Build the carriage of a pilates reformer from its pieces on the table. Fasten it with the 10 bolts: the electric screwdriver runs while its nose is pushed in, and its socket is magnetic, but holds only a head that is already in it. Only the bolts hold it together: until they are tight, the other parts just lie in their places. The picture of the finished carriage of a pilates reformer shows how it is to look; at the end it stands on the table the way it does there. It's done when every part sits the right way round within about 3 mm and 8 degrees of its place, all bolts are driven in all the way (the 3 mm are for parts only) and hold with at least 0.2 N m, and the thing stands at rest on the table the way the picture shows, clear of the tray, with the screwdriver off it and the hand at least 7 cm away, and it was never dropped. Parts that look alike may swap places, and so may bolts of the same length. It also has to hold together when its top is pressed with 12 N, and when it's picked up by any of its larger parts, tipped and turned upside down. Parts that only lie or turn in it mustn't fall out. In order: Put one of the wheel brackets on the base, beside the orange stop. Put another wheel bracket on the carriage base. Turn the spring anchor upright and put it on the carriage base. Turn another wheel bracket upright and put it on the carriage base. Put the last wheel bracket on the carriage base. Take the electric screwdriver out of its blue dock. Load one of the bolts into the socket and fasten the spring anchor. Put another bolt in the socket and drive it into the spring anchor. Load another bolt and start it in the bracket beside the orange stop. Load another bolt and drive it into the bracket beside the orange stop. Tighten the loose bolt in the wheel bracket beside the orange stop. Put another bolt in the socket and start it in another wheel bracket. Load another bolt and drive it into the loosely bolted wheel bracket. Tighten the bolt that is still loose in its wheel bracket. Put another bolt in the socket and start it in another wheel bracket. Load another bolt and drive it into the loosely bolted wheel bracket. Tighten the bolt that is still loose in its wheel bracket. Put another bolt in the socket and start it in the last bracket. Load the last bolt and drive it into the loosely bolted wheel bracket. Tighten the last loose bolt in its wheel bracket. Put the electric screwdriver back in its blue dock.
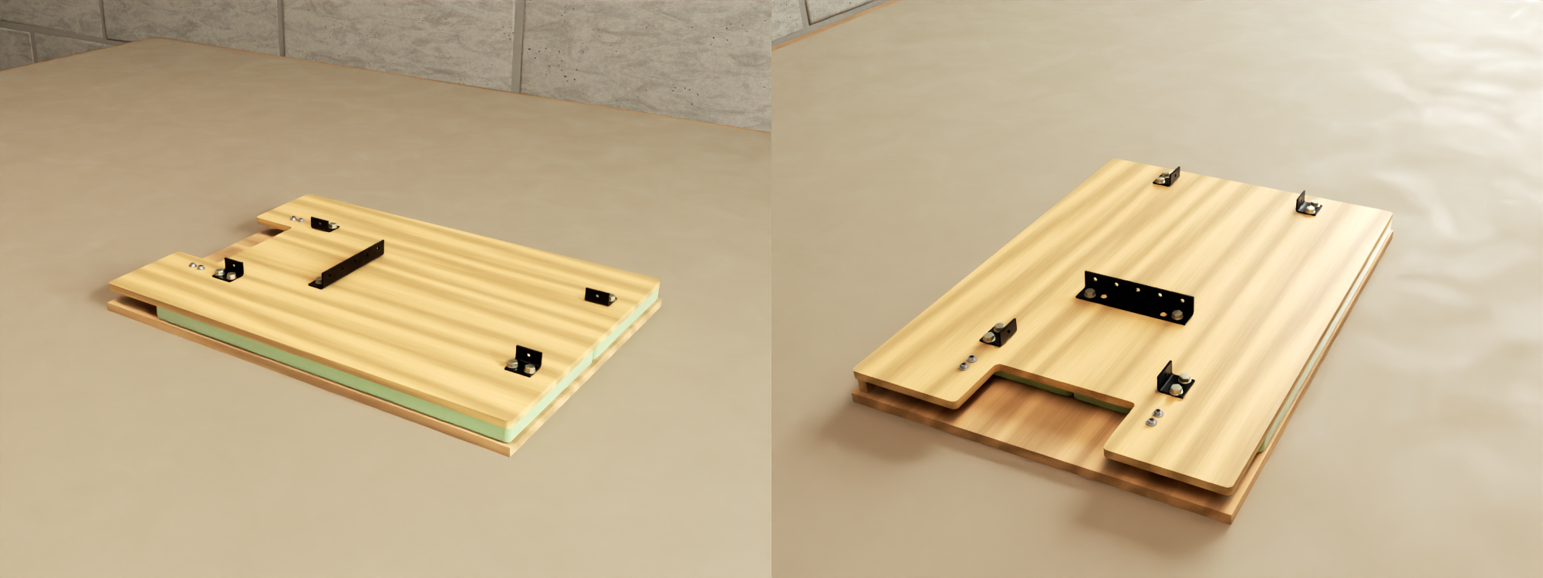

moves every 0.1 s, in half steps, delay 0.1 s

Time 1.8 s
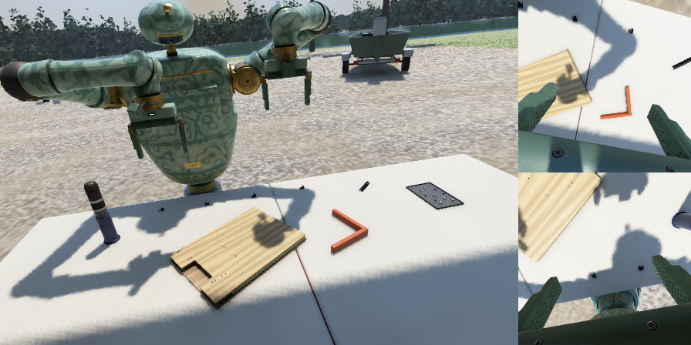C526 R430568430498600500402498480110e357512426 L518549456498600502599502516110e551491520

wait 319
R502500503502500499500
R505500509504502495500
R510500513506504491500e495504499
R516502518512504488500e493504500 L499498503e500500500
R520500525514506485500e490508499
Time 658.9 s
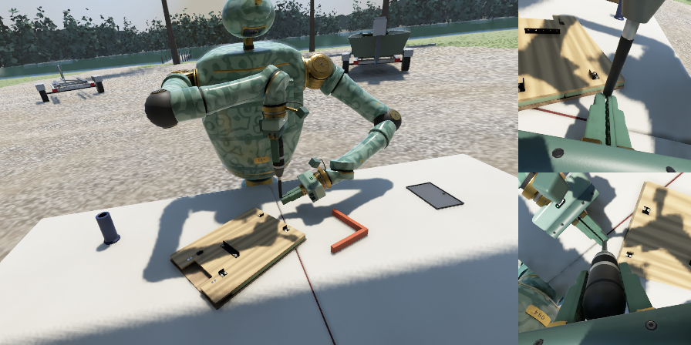C526 R507584444499600497475497403035e438535424 L508621443408533480479501598002e610579499

R498498501499514498500
R498498501499510498500
R500498500500504500500
hold
hold
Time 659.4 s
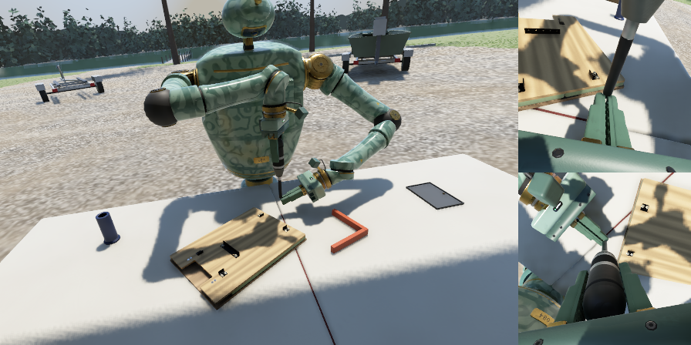C526 R507584444499600497468497405035e438534424 L508621443408533480479501598002e610579499

R499498503
hold
hold
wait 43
L498500501500500500514
L498500501500500500508
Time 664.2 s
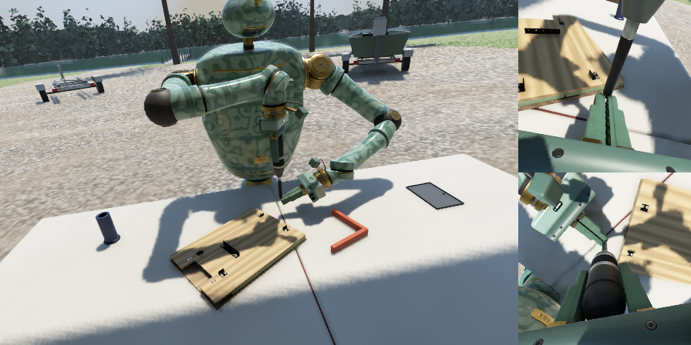C526 R507584445499600497468497405035e438534424 L508621443408533480479501598002e610579499

hold
hold
hold
R500494500 L501500502
R497490499 L501502502
R495486499e494500501
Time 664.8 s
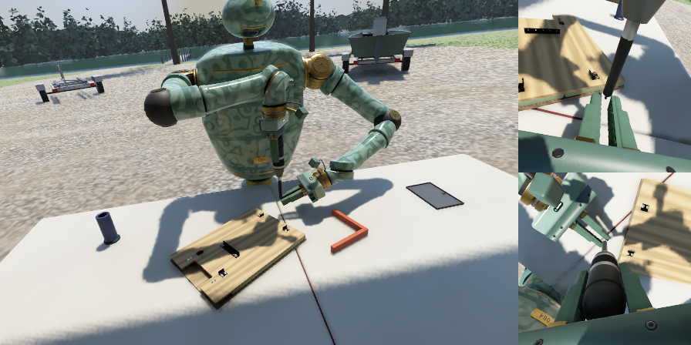C526 R507584445499600497468497405035e438534424 L508621443408533480479500598010e610579499

R486484492 L500500496499500498500
R471488480 L493500485500500496500
R455494464 L487500471502500492500
R439498450 L479498450503500489500
R429502445 L473496432503500486500
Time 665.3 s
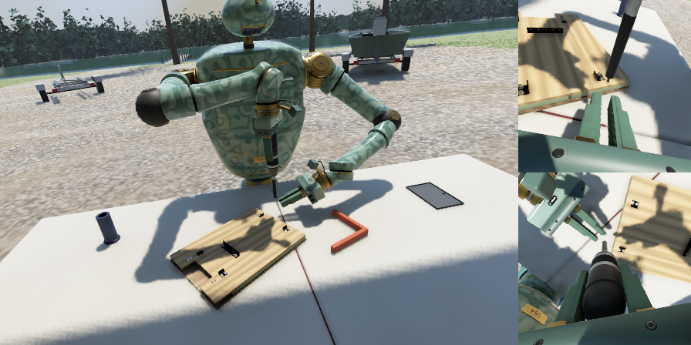C526 R501582440500600497468497405035e431534424 L507622440409536480479501598010e609578495

R425504442e421520508 L467496422503500482500
R423502439 L465498416504500479500
R422504437 L467498415504498479500
R423504439 L470498420503498482500
R423502439 L475504428504500484500
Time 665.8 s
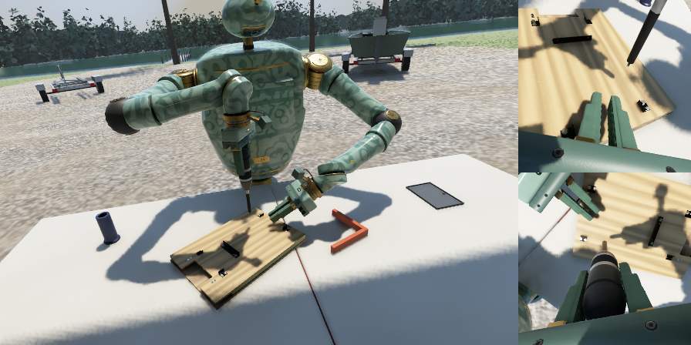C526 R481583424500600498468498405035e410538427 L498621418416551482479501598010e598572473

R426500440 L481512441503500486500
R425502438e449518524 L486518462501498490500
R426504440 L492520479
R428504443 L498516492499500498500
R434504449 L500512500
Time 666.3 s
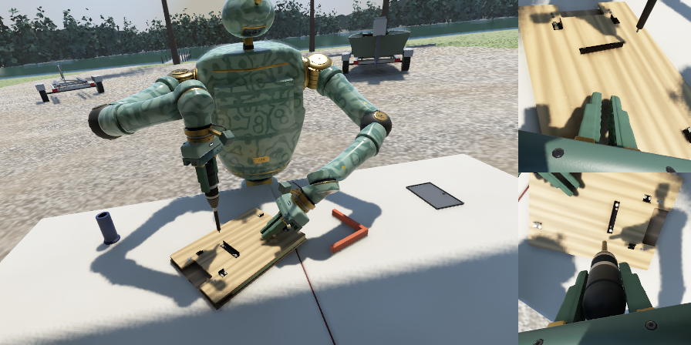C526 R459585407500600498468498405035e395542433 L493625405422560483479500598010e585571462

R447508459 L501508502
R466512474 L499508503
R483508487
R494506494
hold
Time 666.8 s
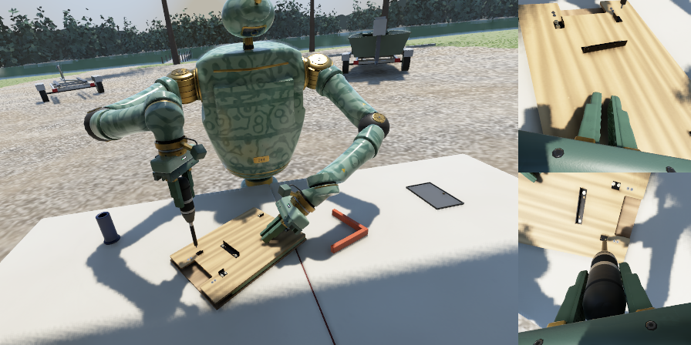C526 R447588397499600497468497405035e389545437 L492626404421559483479501598010e584572462

hold
hold
hold
hold
hold
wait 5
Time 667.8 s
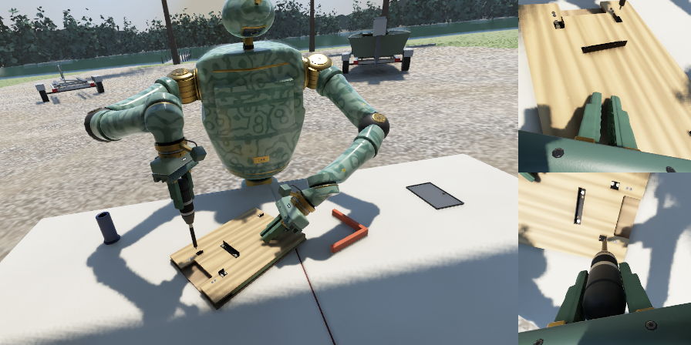C526 R447588397499600497468497405035e390545437 L492626404421559483479501598010e584572462

hold
hold
hold
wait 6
R500502500
R500506500
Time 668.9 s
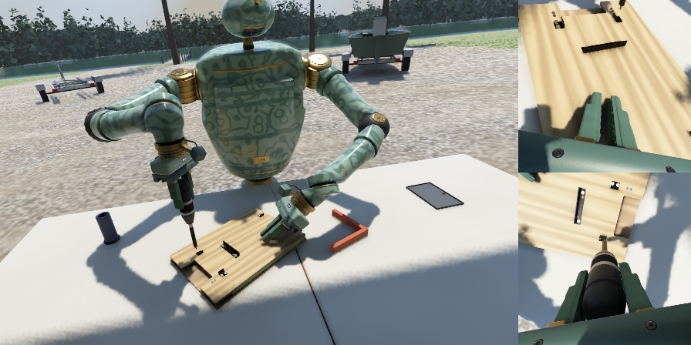C526 R447588397499600497468497405035e390545437 L492626404421559483479501598010e584572462

R500510500
R502510499
R502508499
R500504500
R500502500
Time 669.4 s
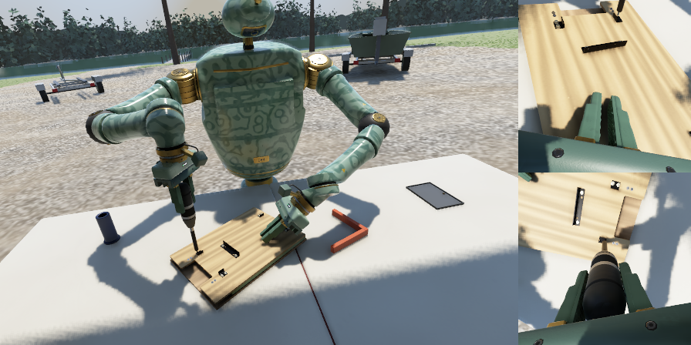C526 R447591397499600497468497405035e390547437 L493626404421559483479501598010e584572462

R500502500
R500502500
R501502502
hold
R500502500
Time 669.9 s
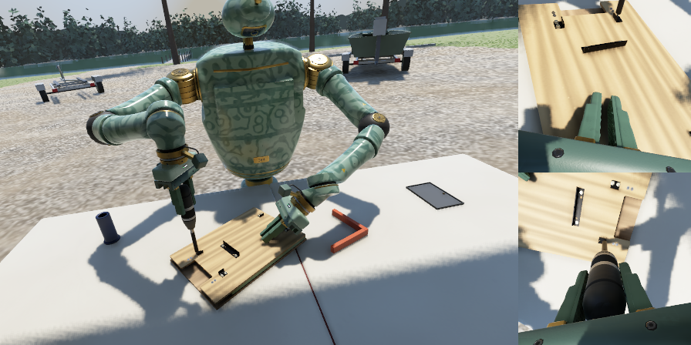C526 R447592397499600497468497405035e390547437 L493626404421559483479501598010e584572462

hold
hold
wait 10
R499502503
hold
R499500503
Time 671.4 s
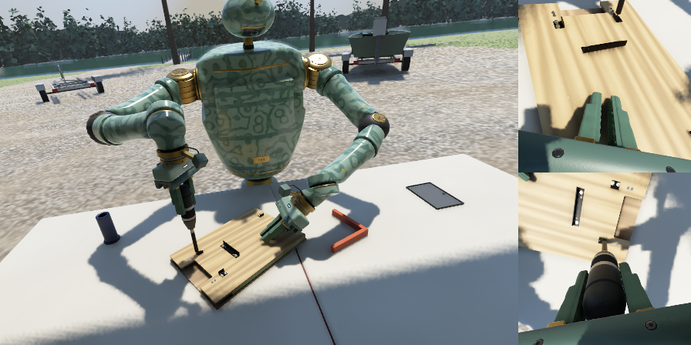C526 R447592397499600497468497405035e390548437 L493626404421559483479501598010e584572462

R498500501502500499500
R498500501
hold
R501498502
hold
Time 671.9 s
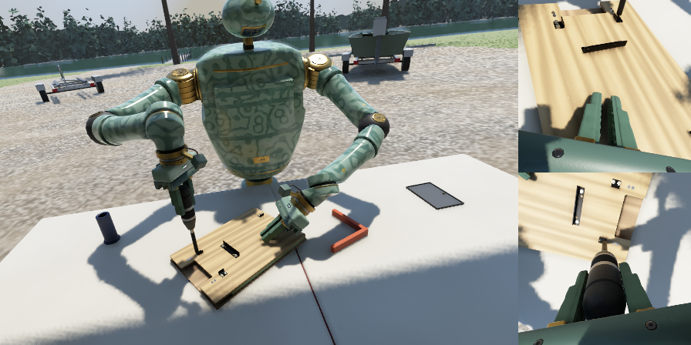C526 R447593397500600497468498405035e389548438 L493626404421559483479501598010e584572462

R500500500
hold
hold
hold
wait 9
R499498498
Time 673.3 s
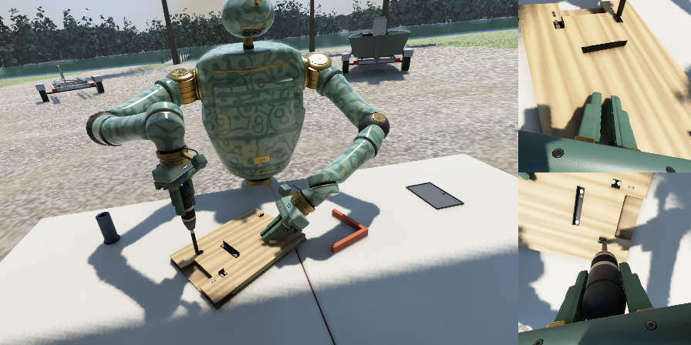C526 R447593397500600497468497405035e389548438 L493626404421559483479501598010e584572462

hold
R499498498
R500500500
R500504500
R500504500
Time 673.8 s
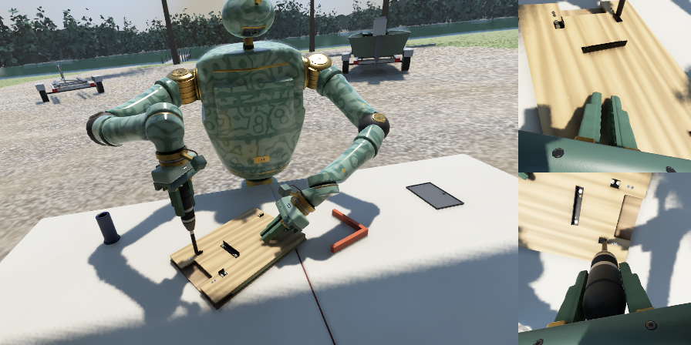C526 R447593397500600497468497405035e389548438 L493626404421559483479501598010e584572462

R500506500
R500508500
hold
R501506502
hold
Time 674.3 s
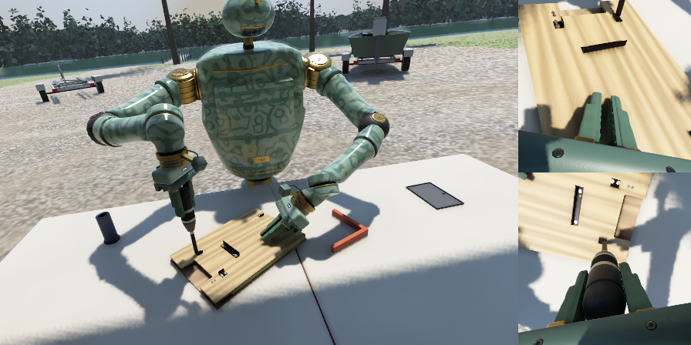C526 R447594397499600497468497405035e389548438 L493626404421559483479501598010e584572462

R498506501
hold
R499504498
hold
R500506500
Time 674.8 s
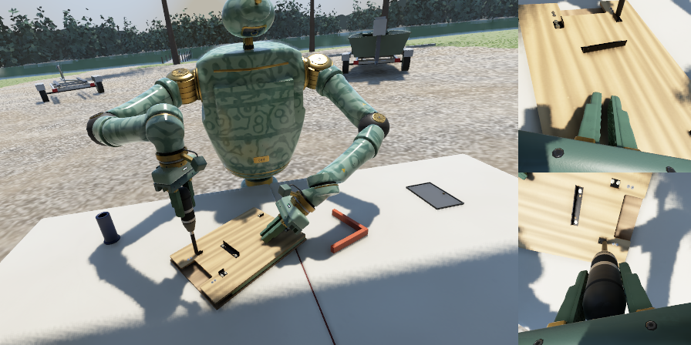C526 R447594397500600498468498405035e389549438 L493626404421559483479501598010e584572462

R501506502
hold
hold
hold
R498504501
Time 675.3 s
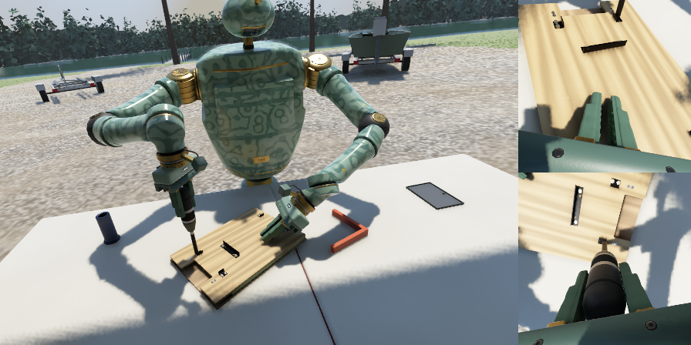C526 R447594397499600497468497405035e389549438 L493626404421559483479501598010e584572462

hold
R499504498
hold
hold
R500504500
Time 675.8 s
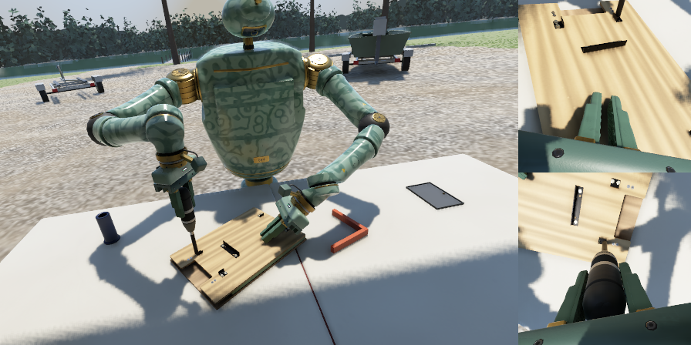C526 R447594397500600497468498405035e389549438 L493626404421559483479501598010e584572462

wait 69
R500502500
R502500499
R502496499
R500490500
R500482500 L501508502
R500472500 L502506503
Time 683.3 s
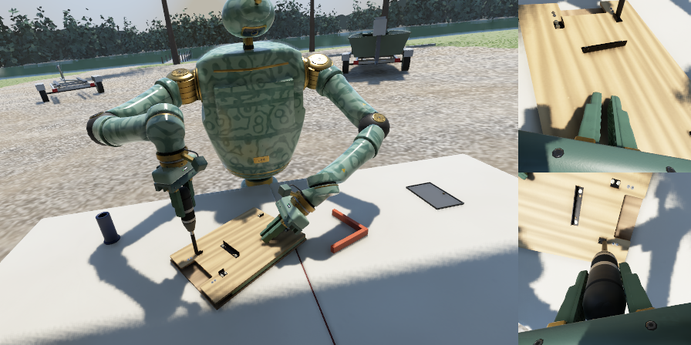C526 R447593397499600498468498405035e389548438 L492626404421559483479501598010e585572462

R500472500 L505500504
R500476500 L510492505
R500480500 L519478507e523476500
R499484503 L531466509499500498500
R499490503 L548466513501500497500
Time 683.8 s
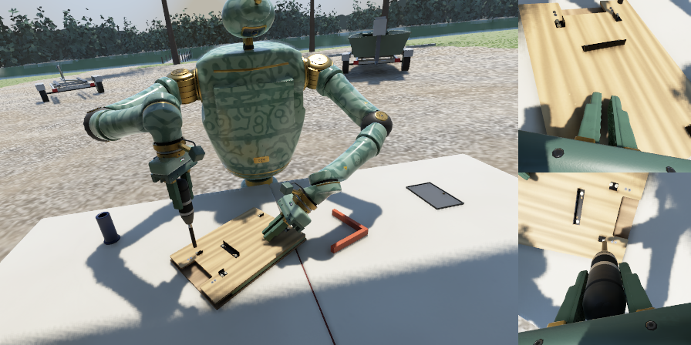C526 R447587396500600497468497405035e389544437 L495624405422560483479501598010e587569462

L561474519501500495500
L576486524502500492500
L582496528504502488503
L589502531505502485503
L593504530504502484495
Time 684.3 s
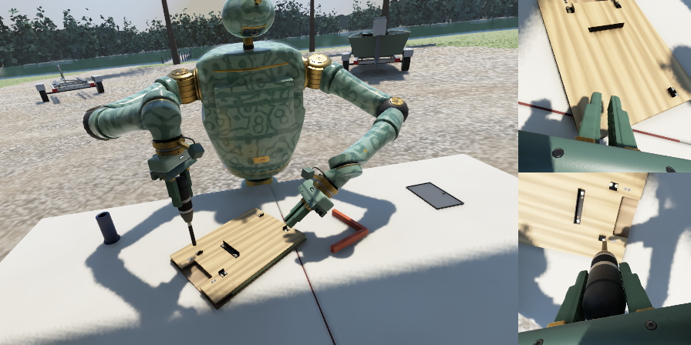C526 R447586396500600497468498405035e389544437 L512619410426565483479501598013e601561469

L593504530504502484500
L591504531504502484500
L594504532504502484500
L595506534503502482500
L595506534503502482500
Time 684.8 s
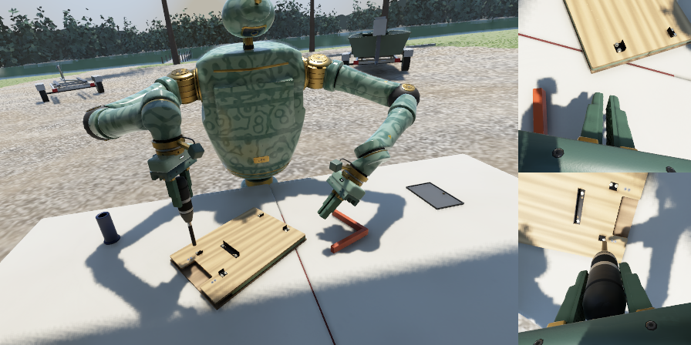C526 R446586396500600497468498405035e389544437 L538620418437576486480501598006e613554480

L595504534504502484500
L595502534504502484500
L595500534506500482500
L594500532506500482500
L595502534504502484504
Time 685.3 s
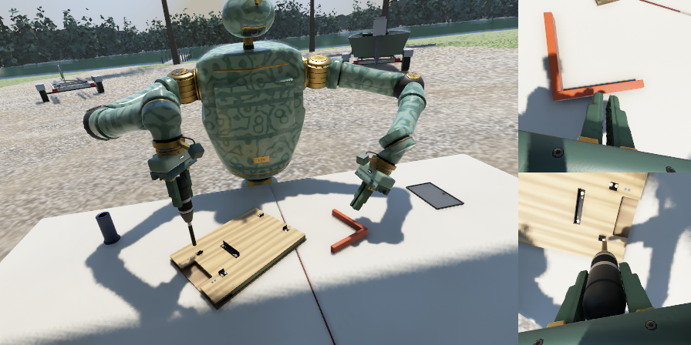C526 R447586396500600497468498405035e389544437 L564620426449586489481501598006e622548492

L595504534503502482504
L593504535503502482496
L593504535504502484500
L592502533504500484500
L596502531503500482500
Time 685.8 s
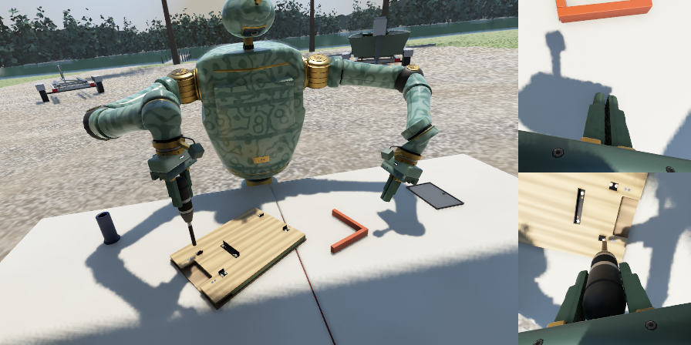C526 R447586396500600497468498405035e389544437 L589621435463593492482502598003e626544504

L596504531503500482495
L594506532504500484500
L594506532504502484500
L594504532503502482500
L590502532503500482500
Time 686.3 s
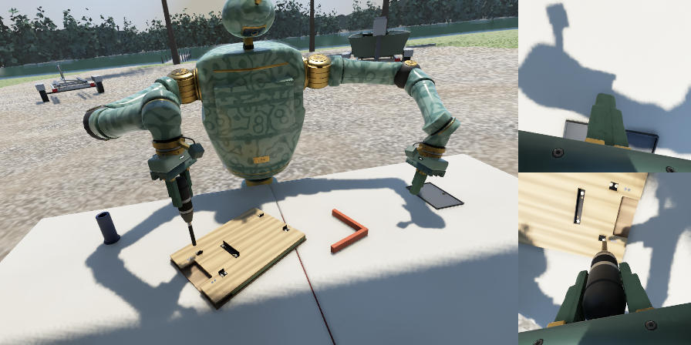C526 R447586396500600497468498405035e389544437 L616623443478597495483501599000e628541512

L591500531504500484500
L592500529504500484500
L584502526502502485500
L571502525501502486500
L551500518501500490500
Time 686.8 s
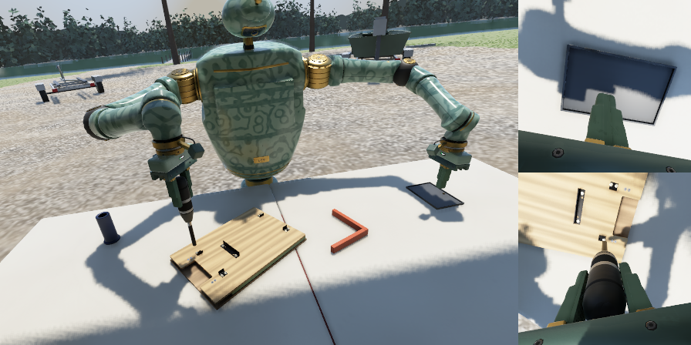C526 R447586396500600497468498405035e389544437 L640623451493600498484501599000e628540517

L531500512501500495500
L515500505
L504498502501500497500
hold
hold
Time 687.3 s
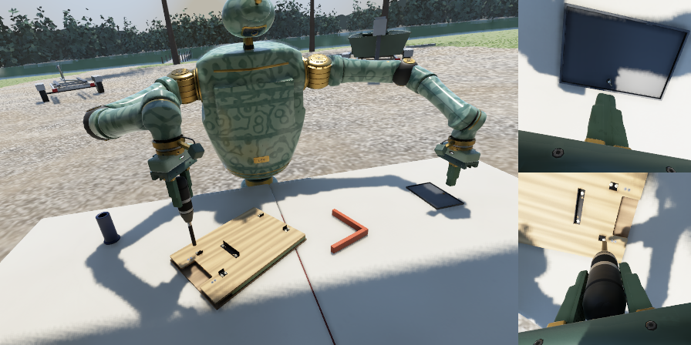C526 R447586396500600497468498405035e389544437 L648624453498600499485501599000e628540517

hold
hold
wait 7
L497506502e501494497
L492514502
L488522500
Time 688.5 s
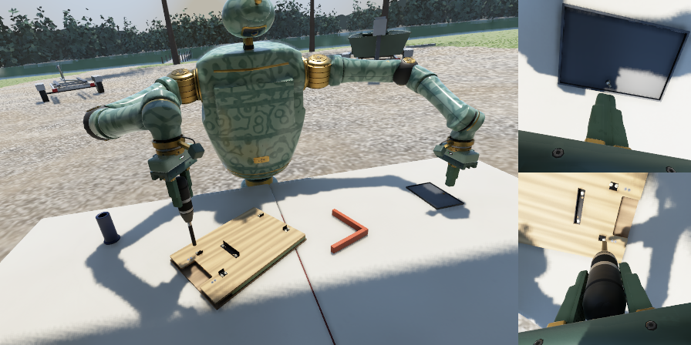C526 R447586396500600497468498405035e389544437 L648625453498600499484501599000e629540517

L488528503
L492524502
L496516500
L498508501
hold
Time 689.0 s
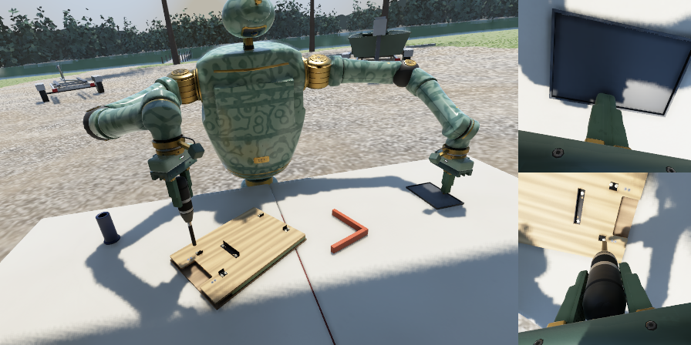C526 R447586396500600497468498405035e389544437 L645631454498600499484501599000e628541515

L498500501
L493500500
L488500500
L486500499
L484500500
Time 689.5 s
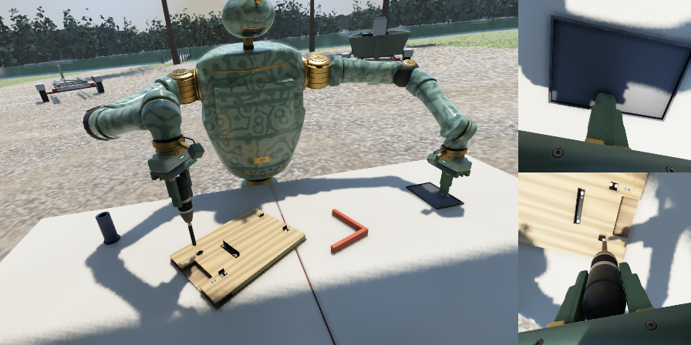C526 R447586396500600497468498405035e389544437 L644631453498600499484501599000e628541515

L483500499
L485500498
L485500498
L488498500
L494498501
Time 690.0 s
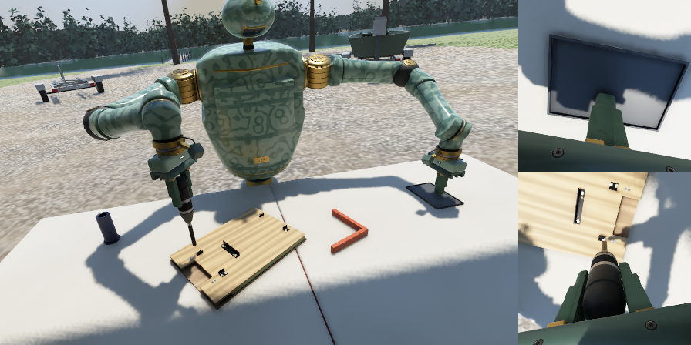C526 R447586396500600497468498405035e389544437 L639631453499600499485501599000e628541516

L498492501
L503484501
L511476503
L521468504
L525468506
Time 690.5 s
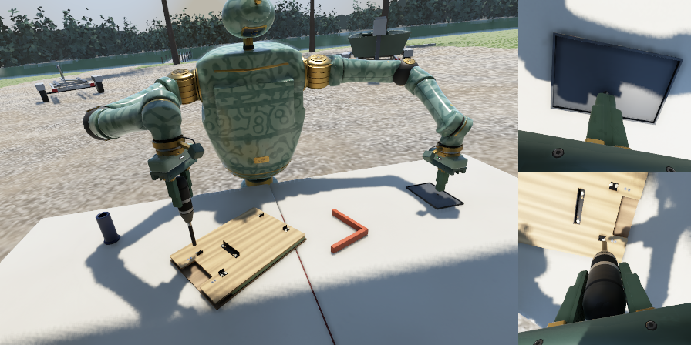C526 R447586396500600497468498405035e389544437 L641627453499600499485501599000e628540517

L520476506
L511486503
hold
hold
L501500502
hold
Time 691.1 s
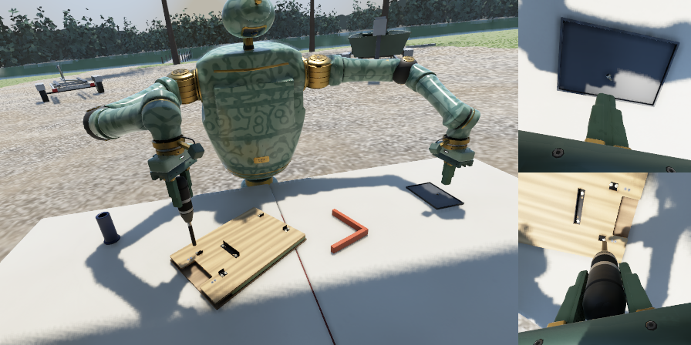C526 R447586396500600497468498405035e389544437 L644622454498600499484501599000e629539519

hold
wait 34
L498498501500498500500
L498498501499492498500
L498500501501482497514
L494502506501466495508
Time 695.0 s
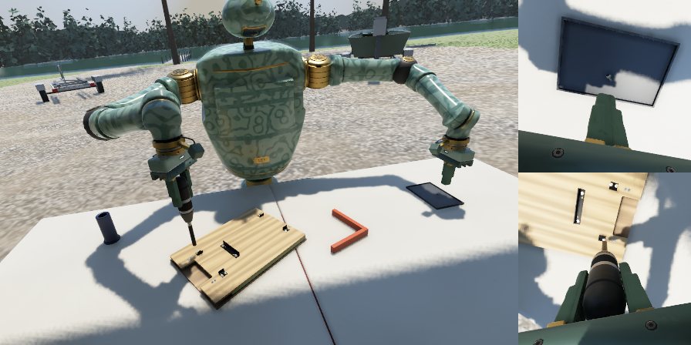C526 R447586396500600497468498405035e389544437 L644622454499600499482501598000e629539519

L491502508503454493500
L491502508503448493504
L492502510503448493505
L492502507503462493500
L496500505502476496500
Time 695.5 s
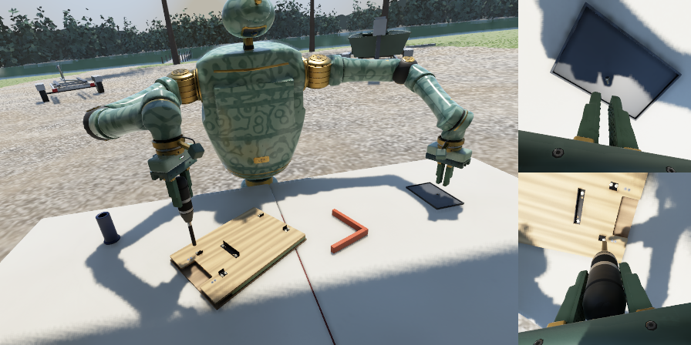C526 R447586396500600497468498405035e389544437 L642623455504600502444501583011e629539519

L497500502502488499500
hold
hold
hold
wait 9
L501502502
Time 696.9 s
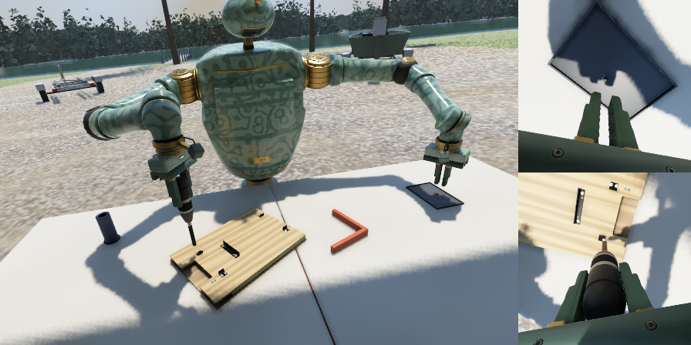C526 R447586396500600497468498405035e389544437 L641624456506600504435501576011e629539518

L500508500
L500516500
L500522500
L501524502
L503524501
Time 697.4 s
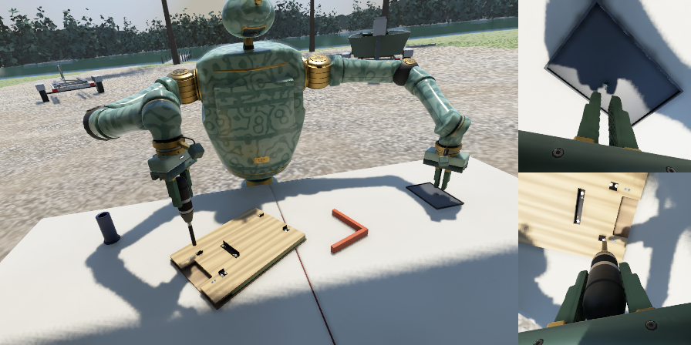C526 R447586396500600497468498405035e389544437 L641628456506600504435501576011e628540517

L502520499
L500514500
L500508500
L499504503
L499502503
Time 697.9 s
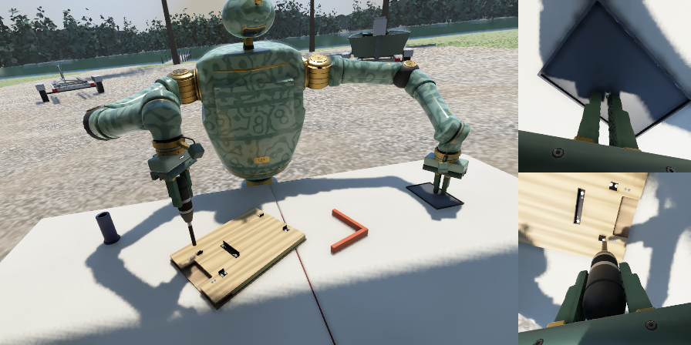C526 R447586396500600497468498405035e389544437 L642632455506600504435501576011e628542515

hold
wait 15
L500500500500500500497
L500500500500500500508
hold
L500500500499500498497
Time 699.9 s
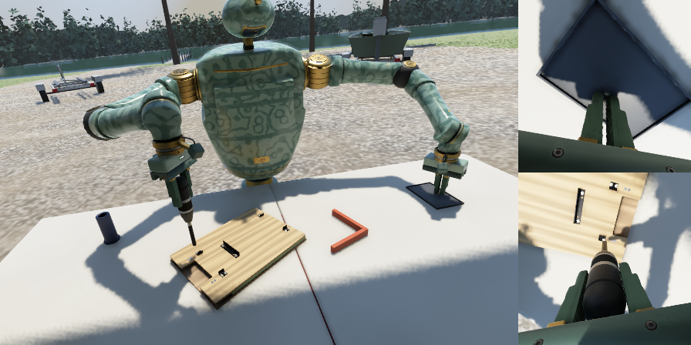C526 R447586396500600497468498405035e389544437 L642632455506600504435501576007e628542515

L499500503500500500497
L499500503500498500497
hold
hold
L500500500500500500508
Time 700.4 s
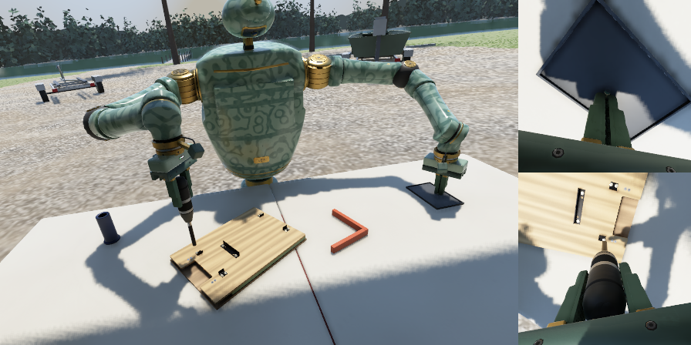C526 R447586396500600497468498405035e389544437 L642632455506600504434501575002e628542515

hold
hold
hold
hold
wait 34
L501498502498500501490
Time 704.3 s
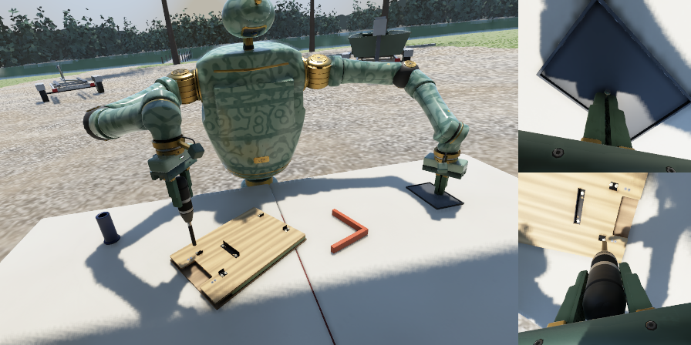C526 R447586396500600497468498405035e389544437 L642632455506600504434501575003e628542515

L501492502
L498484501
L496474500500502500500
L486472499498502504500
L467474496494504509500
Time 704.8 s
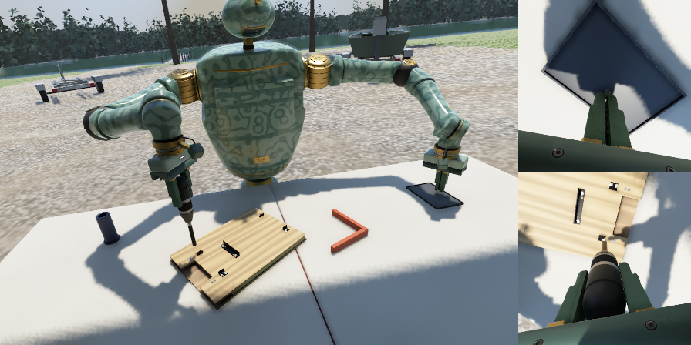C526 R447586396500600497468498405035e389544437 L641628455506600503435502576002e628541516

L445480494491506512500
L424488490487508517500
L411496488485510521500
L406500487481510523500
R503496505 L404500488482510525500
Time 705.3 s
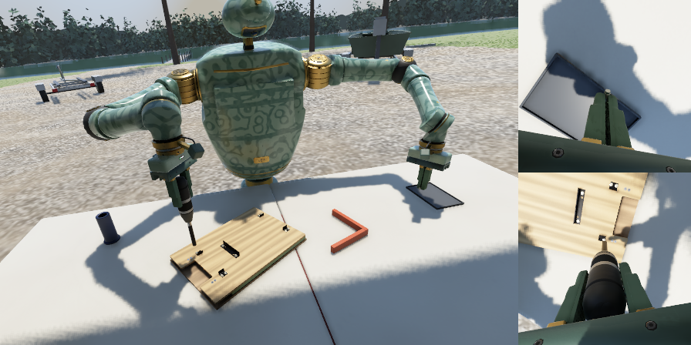C526 R447586396500600497468498405035e389544437 L622625453491599492440501580002e629539521

R512494512500502500500 L402496492482512525500
R524492520500504500500 L402496492482512525500
R540490535500508500500 L399498491483510526500
R554490547500510500500e522494487 L400500490484510528500
R568488559500510500500 L402502489486512527500
